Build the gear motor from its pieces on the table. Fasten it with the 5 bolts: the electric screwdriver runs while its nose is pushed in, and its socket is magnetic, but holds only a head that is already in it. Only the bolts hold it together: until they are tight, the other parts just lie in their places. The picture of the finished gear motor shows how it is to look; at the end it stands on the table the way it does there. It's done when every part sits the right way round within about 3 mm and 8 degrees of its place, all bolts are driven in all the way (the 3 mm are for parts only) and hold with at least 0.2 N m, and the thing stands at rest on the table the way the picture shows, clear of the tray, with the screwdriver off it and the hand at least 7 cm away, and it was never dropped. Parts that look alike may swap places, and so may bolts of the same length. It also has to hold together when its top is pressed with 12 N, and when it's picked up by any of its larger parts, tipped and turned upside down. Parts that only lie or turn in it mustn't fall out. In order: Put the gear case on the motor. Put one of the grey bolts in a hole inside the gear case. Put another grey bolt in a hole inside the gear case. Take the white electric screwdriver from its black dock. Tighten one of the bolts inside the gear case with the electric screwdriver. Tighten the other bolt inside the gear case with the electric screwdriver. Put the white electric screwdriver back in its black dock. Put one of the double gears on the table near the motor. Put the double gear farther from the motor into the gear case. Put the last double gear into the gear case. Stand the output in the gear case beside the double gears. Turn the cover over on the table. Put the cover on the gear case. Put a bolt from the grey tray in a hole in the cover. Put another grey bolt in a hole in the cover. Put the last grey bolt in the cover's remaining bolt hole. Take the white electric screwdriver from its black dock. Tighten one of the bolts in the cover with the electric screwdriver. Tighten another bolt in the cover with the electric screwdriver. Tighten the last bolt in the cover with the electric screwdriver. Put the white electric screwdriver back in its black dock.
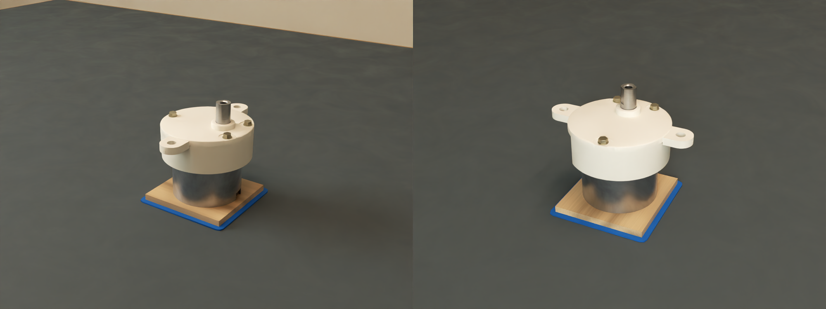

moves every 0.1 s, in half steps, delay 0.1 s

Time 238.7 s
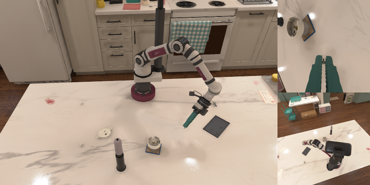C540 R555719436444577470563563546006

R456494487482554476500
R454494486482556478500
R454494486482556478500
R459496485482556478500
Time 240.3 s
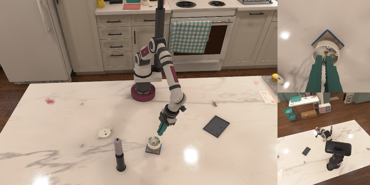C540 R520716422472596500536511407006

R466506484485554489500
R467512486489548491500
R474524491492536494500
R483532496495524494500
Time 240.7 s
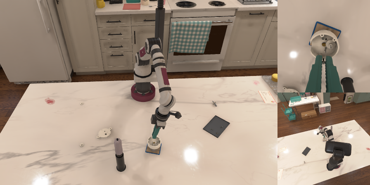C540 R512718419480598501500501400006

R492532499496512498500
R497526500
R500516500500500500500
hold
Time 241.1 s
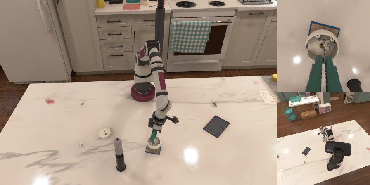C540 R511724419481598501492499400006

hold
hold
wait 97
R500504500
R500512500
